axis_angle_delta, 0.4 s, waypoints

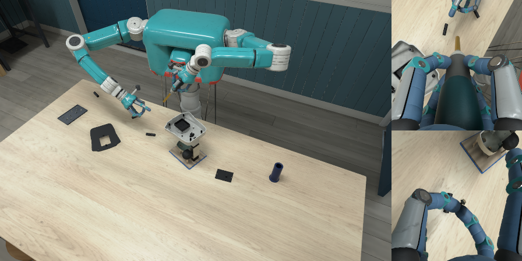R 377 -127 147, 1 75 -66, 96 -19 -21, 0, tips 0 -4 111, 75 0 122, 0 7 111, -75 0 122. L 368 68 354, 0 -57 -82, -34 -77 54, 22, tips 0 20 123, 18 0 123, 0 -16 123, -18 0 123. Base. Camera 1230 432 1079, -64 -21 -74, -30 96 -1

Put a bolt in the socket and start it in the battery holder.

right position: -0.5 5.7 1.1; rotation: 0.21 -0.76 0.62 28.7; thumb: 0.0 0.9 -0.7; index: 0.1 0.0 0.0; middle: 0.0 -1.4 -1.1; ring: -0.1 0.0 -0.1
left position: -0.1 0.0 0.2; gripper: 0.8; thumb: 0.1 -2.2 -1.2; index: -3.1 -0.3 -2.0; middle: 0.4 3.5 -2.8; ring: 3.2 -0.3 -2.2
base: 0.0 0.0 0.0
